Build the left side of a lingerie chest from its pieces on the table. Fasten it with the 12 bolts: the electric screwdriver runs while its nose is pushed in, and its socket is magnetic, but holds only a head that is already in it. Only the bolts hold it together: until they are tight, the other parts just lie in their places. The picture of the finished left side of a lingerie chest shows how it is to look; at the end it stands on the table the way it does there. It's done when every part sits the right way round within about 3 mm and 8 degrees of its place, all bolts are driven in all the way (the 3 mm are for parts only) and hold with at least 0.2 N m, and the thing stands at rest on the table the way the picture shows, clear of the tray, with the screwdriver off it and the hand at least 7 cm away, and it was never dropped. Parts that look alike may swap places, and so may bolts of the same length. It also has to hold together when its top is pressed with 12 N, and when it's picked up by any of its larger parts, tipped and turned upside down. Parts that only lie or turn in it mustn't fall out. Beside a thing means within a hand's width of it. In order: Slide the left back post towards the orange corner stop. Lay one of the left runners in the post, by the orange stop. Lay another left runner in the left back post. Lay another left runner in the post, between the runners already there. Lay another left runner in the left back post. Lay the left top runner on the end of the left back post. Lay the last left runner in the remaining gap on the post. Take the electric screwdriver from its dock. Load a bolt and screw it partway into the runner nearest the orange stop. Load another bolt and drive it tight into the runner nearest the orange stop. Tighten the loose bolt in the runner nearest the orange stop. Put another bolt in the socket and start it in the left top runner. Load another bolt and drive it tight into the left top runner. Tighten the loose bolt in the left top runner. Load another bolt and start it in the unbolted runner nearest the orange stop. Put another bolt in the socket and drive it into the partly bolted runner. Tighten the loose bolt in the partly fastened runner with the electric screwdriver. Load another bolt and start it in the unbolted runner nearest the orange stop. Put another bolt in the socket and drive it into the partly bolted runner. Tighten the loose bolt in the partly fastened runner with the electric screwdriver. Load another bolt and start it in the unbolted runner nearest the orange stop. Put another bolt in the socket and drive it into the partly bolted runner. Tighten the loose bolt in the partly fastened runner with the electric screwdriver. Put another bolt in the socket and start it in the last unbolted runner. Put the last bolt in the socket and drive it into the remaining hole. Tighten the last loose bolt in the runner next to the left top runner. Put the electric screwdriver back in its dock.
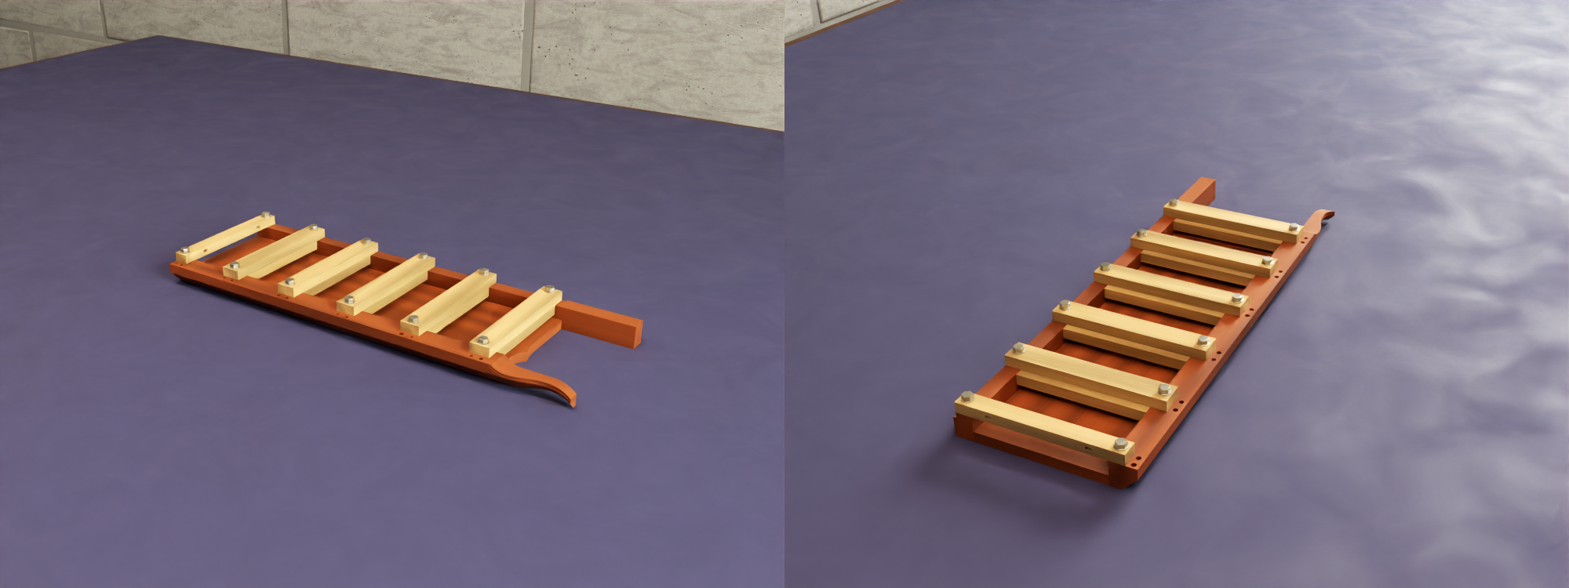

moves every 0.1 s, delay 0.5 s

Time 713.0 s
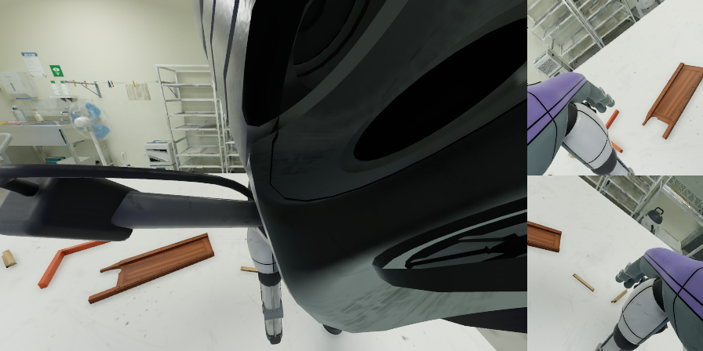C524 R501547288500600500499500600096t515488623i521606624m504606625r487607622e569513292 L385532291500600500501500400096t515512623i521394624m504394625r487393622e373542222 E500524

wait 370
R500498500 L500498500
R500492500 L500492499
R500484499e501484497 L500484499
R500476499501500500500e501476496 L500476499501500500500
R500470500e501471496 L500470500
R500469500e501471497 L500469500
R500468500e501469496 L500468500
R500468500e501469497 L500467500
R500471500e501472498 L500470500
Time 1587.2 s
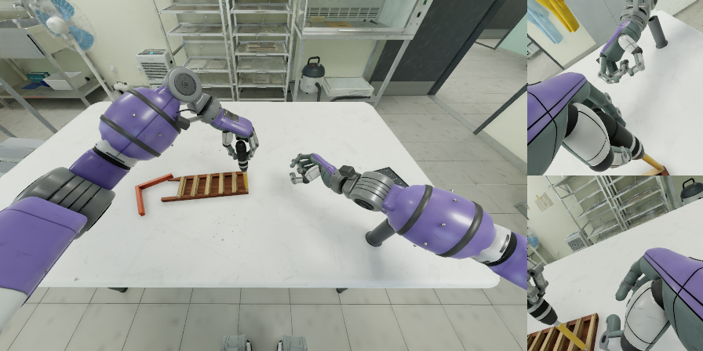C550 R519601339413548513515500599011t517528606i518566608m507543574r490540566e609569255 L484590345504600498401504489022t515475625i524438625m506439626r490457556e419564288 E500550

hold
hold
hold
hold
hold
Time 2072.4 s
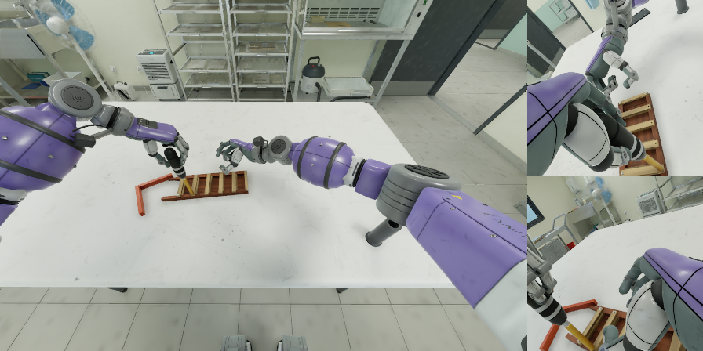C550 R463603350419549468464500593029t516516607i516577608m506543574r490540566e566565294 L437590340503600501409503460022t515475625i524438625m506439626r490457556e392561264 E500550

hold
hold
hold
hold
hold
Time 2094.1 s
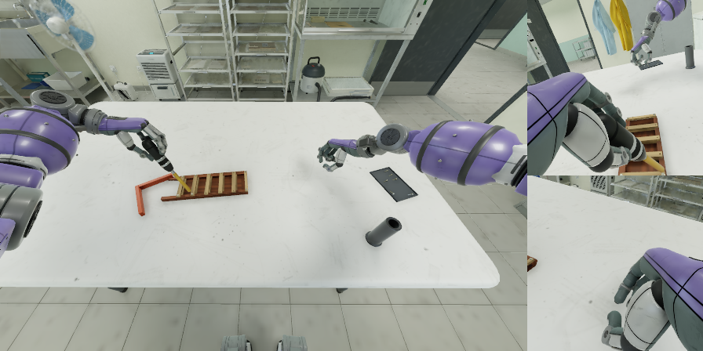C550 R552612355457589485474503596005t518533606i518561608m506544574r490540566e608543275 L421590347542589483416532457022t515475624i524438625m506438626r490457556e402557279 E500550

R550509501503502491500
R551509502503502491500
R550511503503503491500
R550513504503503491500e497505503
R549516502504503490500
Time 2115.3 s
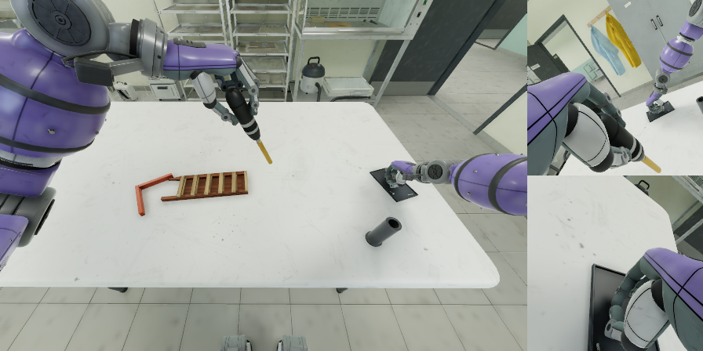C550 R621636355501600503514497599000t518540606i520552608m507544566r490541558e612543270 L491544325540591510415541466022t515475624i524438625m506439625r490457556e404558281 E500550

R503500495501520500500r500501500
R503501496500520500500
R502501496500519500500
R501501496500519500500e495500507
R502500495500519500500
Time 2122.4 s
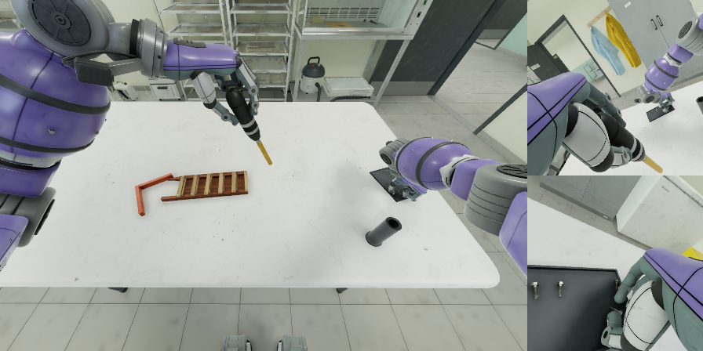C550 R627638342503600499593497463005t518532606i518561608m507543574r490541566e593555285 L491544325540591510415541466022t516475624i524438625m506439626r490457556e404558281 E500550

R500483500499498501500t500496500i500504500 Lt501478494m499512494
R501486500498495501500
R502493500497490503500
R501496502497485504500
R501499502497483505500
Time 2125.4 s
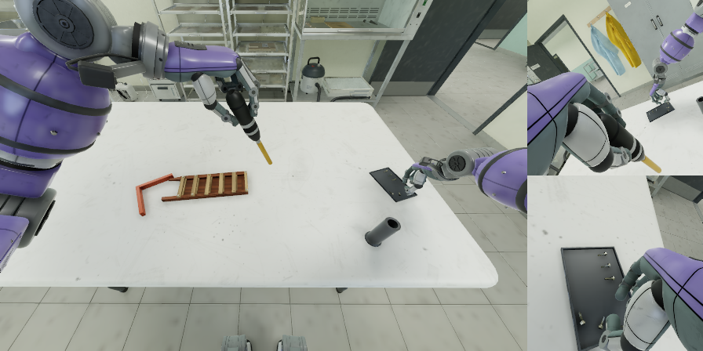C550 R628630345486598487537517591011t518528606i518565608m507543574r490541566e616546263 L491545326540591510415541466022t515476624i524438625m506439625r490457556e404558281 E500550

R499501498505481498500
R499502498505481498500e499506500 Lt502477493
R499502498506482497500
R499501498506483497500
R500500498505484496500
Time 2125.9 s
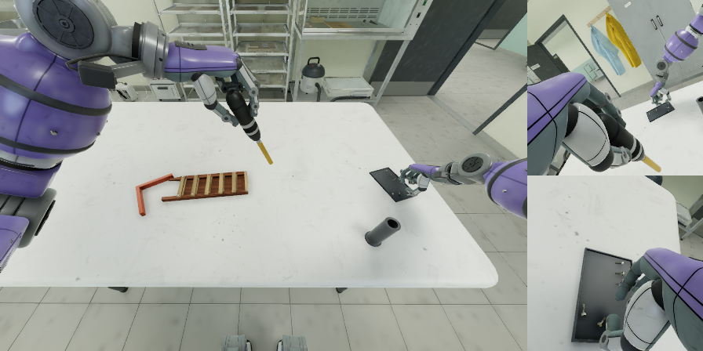C550 R627630345490599493504508600011t518528606i518565608m507543574r490541566e617549260 L491545326540591510415541466022t515476625i524438625m506439625r490457556e404558281 E500550

R499501499504486496500
R499504500503491497500
R499508499501494499500
hold
hold
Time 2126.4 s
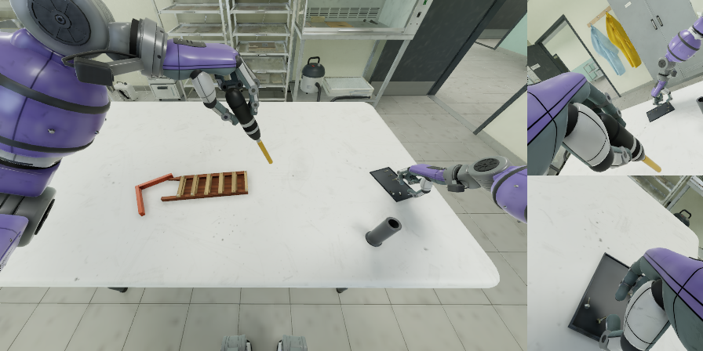C550 R627630344496600501470498595011t518528606i518565608m507543574r490541566e616552258 L491544325540591510415541466022t515475625i524438625m506439625r490457556e404557281 E500550

R500501500
hold
hold
hold
hold
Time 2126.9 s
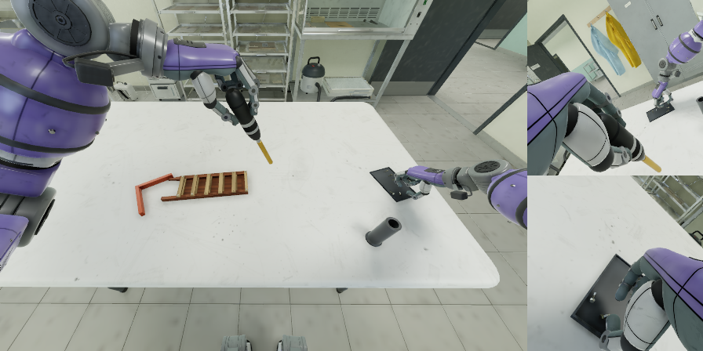C550 R627632344499600503460497592011t518528606i518565608m507543574r490541566e615554259 L491544325540591510415541466022t515475625i524438625m506439625r490457556e404558281 E500550

hold
hold
hold
hold
hold
hold
Lt501477493
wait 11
R500501500501500500500
R500505500
R499508500500501500500
R499509501500501500500
R500508501
R501507500
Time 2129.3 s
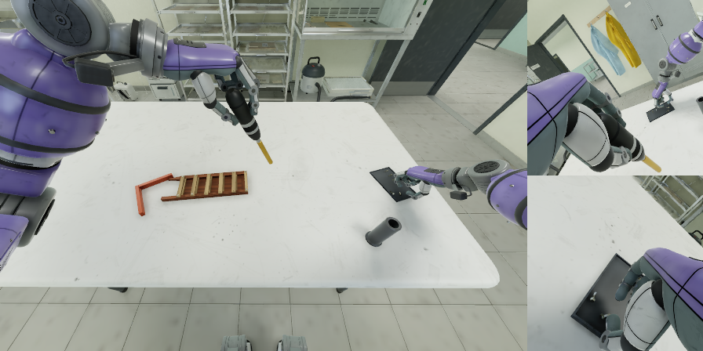C550 R627633344499600503460496592011t518528606i518565608m507543574r490541566e615555260 L491544325540591510415541466022t515475625i524438625m506439625r490457556e404558281 E500550

R500506500
R500505500
R499505501
R500506500
R500506500
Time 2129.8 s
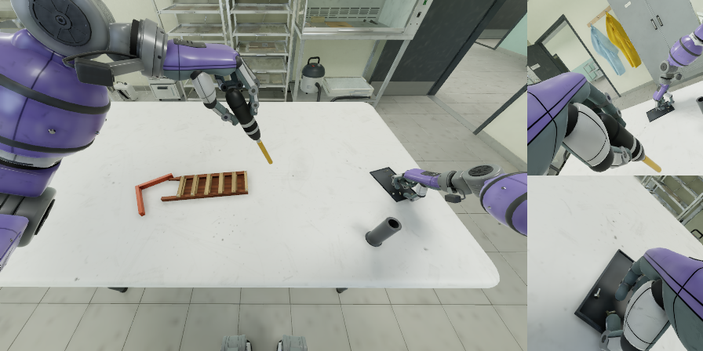C550 R627637344499600504461496592011t518528606i518565608m507543574r490541566e613557261 L491544325540591510415541466022t515475625i524438625m506439625r490457556e404558281 E500550

Rt499499502
hold
Rt499499503
Rt499498503
hold
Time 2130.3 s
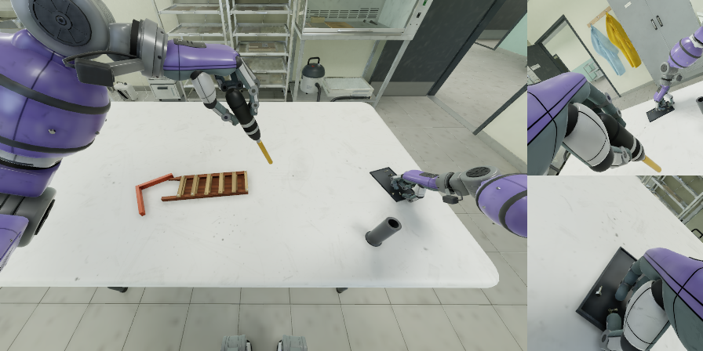C550 R627638345499600504462496592010t518529605i518565608m507543574r490541566e612558262 L491544325540591511415541466022t515475625i524438625m506439625r490457556e405558282 E500550

Rt499498503
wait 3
R500504499
R500501499t498498503
R500500499
R499500499
R499503499t499498501
R499507499t500498500
R500509499
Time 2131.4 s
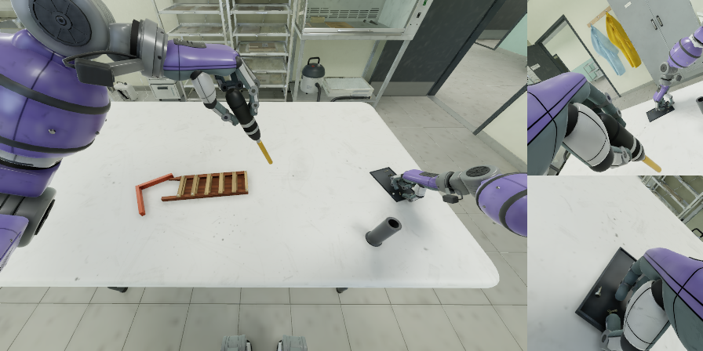C550 R627637345499600503461497592011t518529607i518565608m507543574r490541566e612558262 L491544326540591510415541466022t515475625i524438625m506439625r490457556e405558282 E500550

Rt500498500
Rt501498501
hold
hold
Rt501499502i500498500
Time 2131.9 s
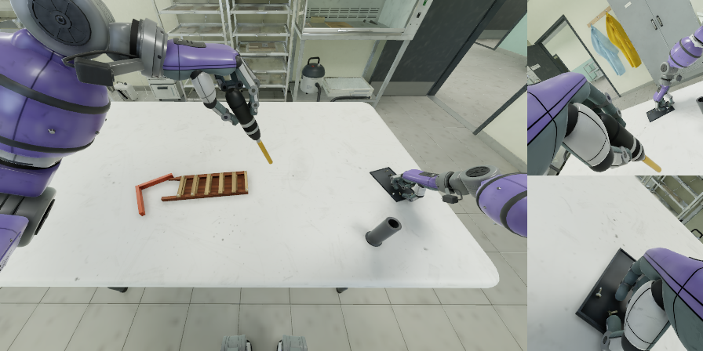C550 R627638345499600504462496592011t516528606i518565608m507543574r490541566e612558262 L491544325540591511415541466022t515475625i524438625m506439625r490457556e405558282 E500550

R499505499t501504502i500495500
R499502499t501504501i500495500
Ri500495500
Rt500503500i500495500
Ri501495500
Rt500502501i501495500
Rt501503501i501495500
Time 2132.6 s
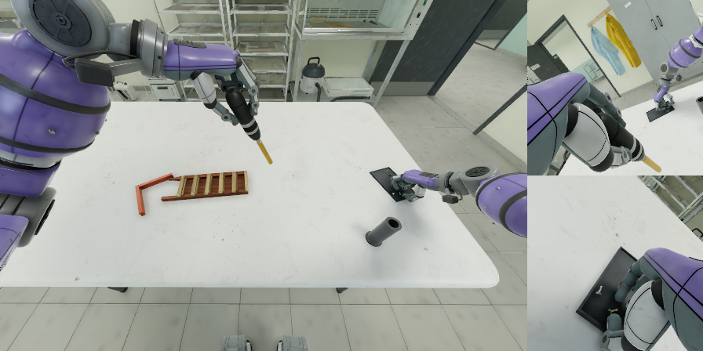C550 R627638344499600503461497592007t517531606i518562608m507543574r490541566e612558262 L491544326540591510415541466022t515475625i524438625m506439625r490457556e405558282 E500550

Rt500503501i500495500
R499502500t500503500
R499503500t500503500
R499504500t500503500
R500505500t500499500
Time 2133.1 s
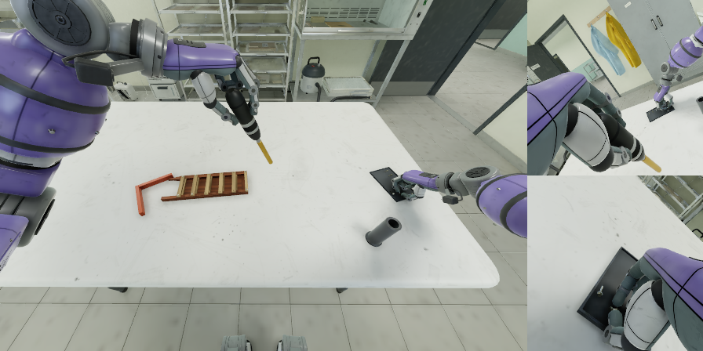C550 R627638344499600504461496592000t517535606i519555608m507543574r490541566e612558261 L491544325540591510415541466022t515475625i524438625m506439625r490457556e405558282 E500550

Rt501501499i501497499m500500499
Rt501504498i501495498m500500497r500500497
Rt501505498i501495497
Rm500500497r500500497
R499503499m500500497r500500497
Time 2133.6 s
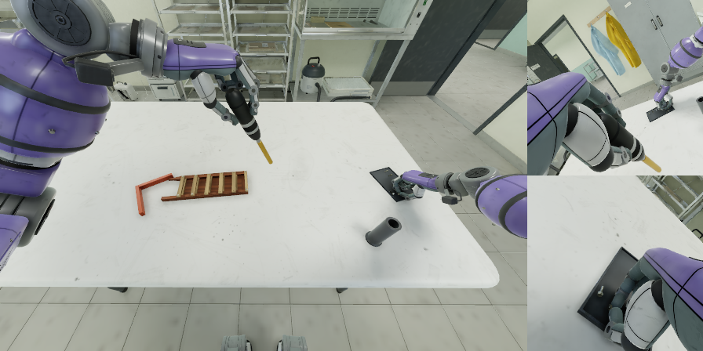C550 R627638344499600504462496592000t517538606i519551608m507543574r490541566e612559262 L491544325540591511415541466022t515475625i524438625m506439625r490457556e405558282 E500550

R499501499m500500497
R499498499m500500497r500500497
R499496499m500500497r500501497
R499493500i501495497m500500497
R500490500m500500497r500501497
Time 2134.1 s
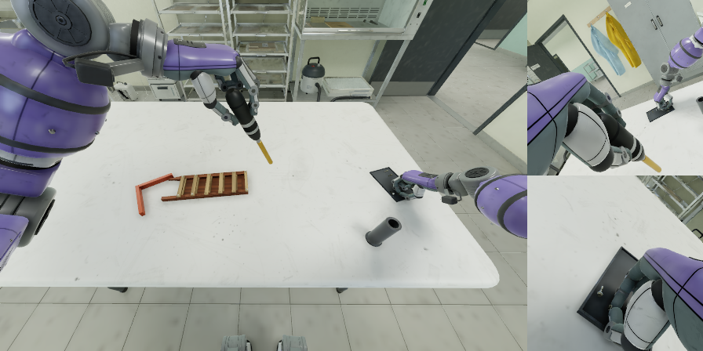C550 R627638345499600504462496592000t517537606i519551607m507543570r490541562e612559262 L491544325540591510415541466022t515475625i524438625m506439625r490457556e405558282 E500550

R501492500m500500497
Rm500501498r500501498
R500500499m500501498
Rr500501499
hold
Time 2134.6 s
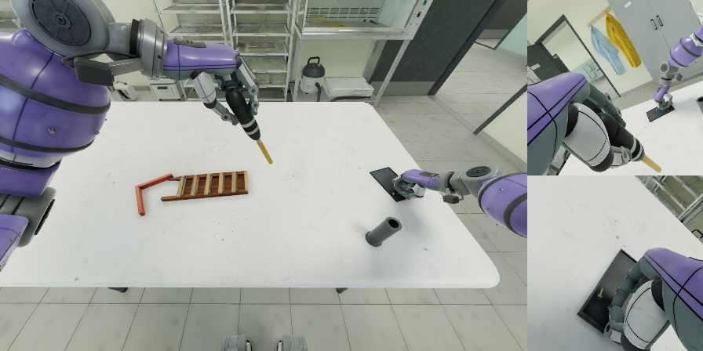C550 R626636344499600504461496592000t518538606i519551608m507544565r490542558e614557260 L491544325540591510415541466022t515475625i524438625m506439625r490457556e404558281 E500550

R500500500
Rt500503499i501496498
Rt500502499i501497498m500500501r500500501
Rm500500502r500499502 Lt500477493
Rt500501500i500498499m500500503r500499503
Rm500500503r500499503
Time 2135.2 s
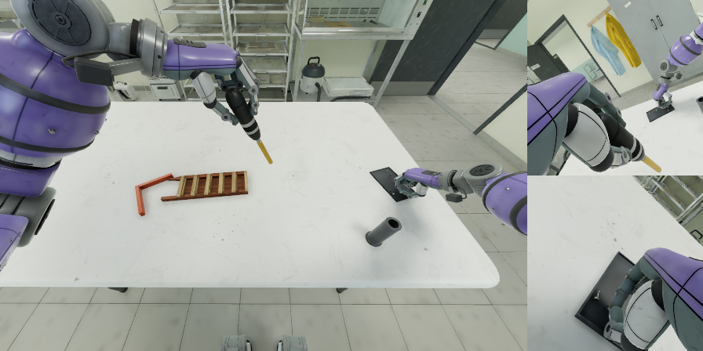C550 R626635344499600504461496592000t518538606i519551608m507545563r490543556e614556259 L491544325540591510415541466022t515475625i524438625m506439625r490457556e404558281 E500550

Rm500499503r500499503 Lt502477493
Rm499499503
Ri500499499
Rm500500502r500500501
Rr500500501
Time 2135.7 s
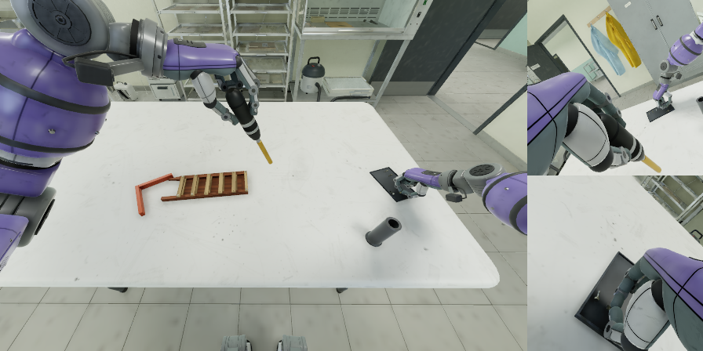C550 R626635344499600504461496592000t518538606i519550608m507544565r490542558e614556259 L491544325540591510415541466022t514475624i524438625m506438626r490457556e404558281 E500550

hold
Ri501498499r500500501
hold
Rm500500501
hold
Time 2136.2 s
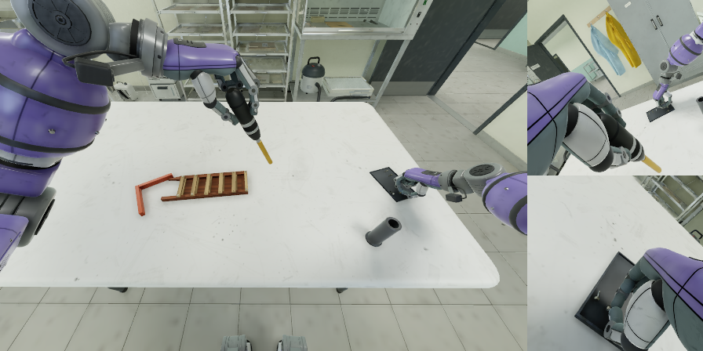C550 R626635344499600504461496592000t518538606i519551608m507543569r490541561e614556259 L491544325540591510415541466022t515475624i524438625m506438626r490457556e404558281 E500550

hold
hold
hold
Lt503477493
hold
hold
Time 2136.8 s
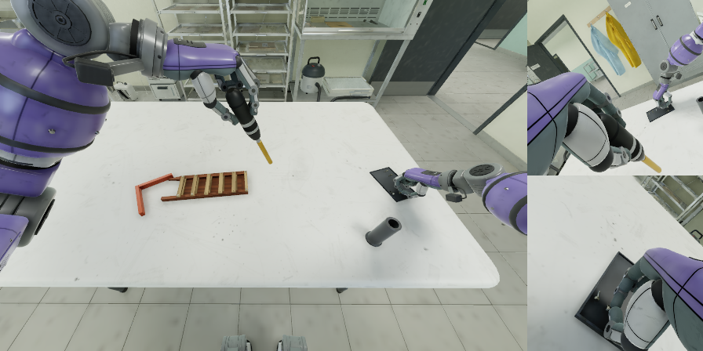C550 R626635344499600504461496592000t518538606i520550608m507543570r490541562e614556259 L491544325540591510415541466022t515475624i524438625m506438626r490457556e404558281 E500550

hold
hold
hold
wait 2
Lt501478493
hold
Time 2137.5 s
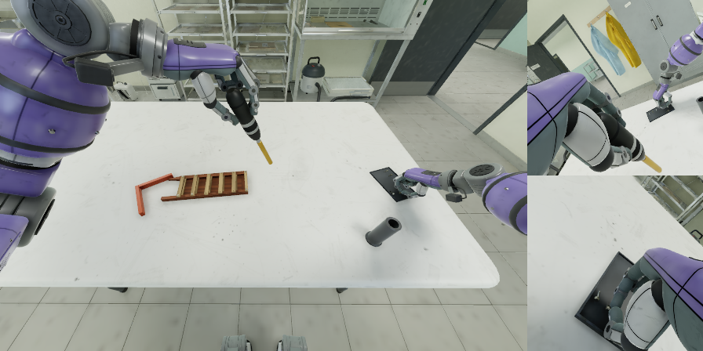C550 R626635344499600504461496592000t518538606i520550608m507543570r490541562e614556259 L491544325540591510415541466022t516475624i524438625m506439626r490457556e404558281 E500550

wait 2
R500496500
R498488501498502499500e506486498
R493479501496504498500
R480473503493506497500
R469473503492508498500
R459474503493510500500
R454478501495510503500
R449482499497510505500
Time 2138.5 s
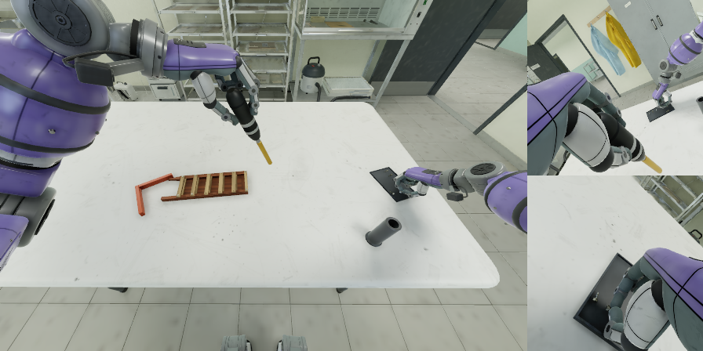C550 R626632344500600502463498593000t518538606i520550608m507543570r490541562e616551258 L491544325540591510415541466022t516475624i524438625m506439626r490457556e404558281 E500550

R448486498499510508500
R447487497501510511500
R448490496502509513500e501497498
R451493497503508514500
R455495498504507515500
